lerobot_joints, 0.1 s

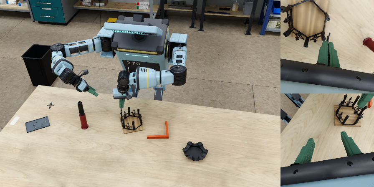R joints 120 63 -88 104 132 -78 86, 450 -220 961, -25 64 -72, 78 58 24, 62. L joints 126 12 -93 92 -86 81 -74, 493 -35 920, 4 -13 -99, 43 -89 14, 2. Torso joints 366. Base. Camera 1743 415 2098, -75 -20 -64, -23 97 -3
{"right_j1.pos": 120.4, "right_j2.pos": 62.6, "right_j3.pos": -87.9, "right_j4.pos": 103.9, "right_j5.pos": 132.2, "right_j6.pos": -78.0, "right_j7.pos": 85.6, "right_grip.pos": 56, "left_j1.pos": 126.1, "left_j2.pos": 11.7, "left_j3.pos": -92.5, "left_j4.pos": 92.1, "left_j5.pos": -85.6, "left_j6.pos": 80.6, "left_j7.pos": -74.1, "left_grip.pos": 1, "t1.pos": 365.8, "forward.pos": 0.0, "left.pos": 0.0, "turn_left.pos": 0.0}

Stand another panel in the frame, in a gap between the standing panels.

{"right_j1.pos": 119.6, "right_j2.pos": 65.9, "right_j3.pos": -88.2, "right_j4.pos": 102.3, "right_j5.pos": 127.8, "right_j6.pos": -84.0, "right_j7.pos": 74.6, "right_grip.pos": 56, "left_j1.pos": 124.2, "left_j2.pos": 6.6, "left_j3.pos": -95.7, "left_j4.pos": 83.4, "left_j5.pos": -84.8, "left_j6.pos": 84.0, "left_j7.pos": -76.5, "left_grip.pos": 0, "t1.pos": 370.6, "forward.pos": 0.0, "left.pos": 0.2, "turn_left.pos": 0.0}
